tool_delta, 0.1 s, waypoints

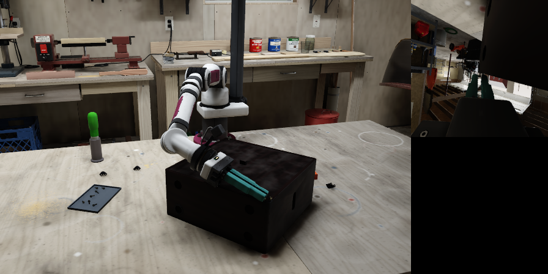R 123 400 728, 82 35 -45, 47 3 88, 6. Camera 553, 0 34 94, 100 0 0

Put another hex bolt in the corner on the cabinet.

R500500500500501500505
